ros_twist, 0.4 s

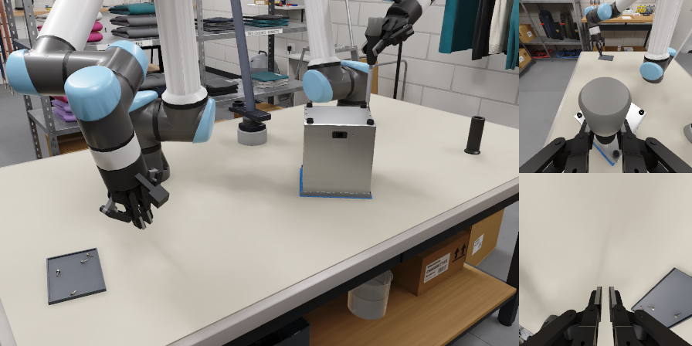R 470 -589 108, -23 27 -94, 21 -92 -32, 10. L 429 73 356, 0 -82 -57, -100 0 0, 29. Camera 1220 -865 521, -74 54 -39, 59 81 0

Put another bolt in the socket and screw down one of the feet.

right_twist: {linear: {x: 0.005, y: -0.087, z: -0.029}, angular: {x: -0.30, y: -0.05, z: -0.61}}
right_gripper: {position: 0.010}
left_twist: {linear: {x: 0.000, y: 0.000, z: 0.000}, angular: {x: 0.00, y: 0.00, z: 0.00}}
left_gripper: {position: 0.019}
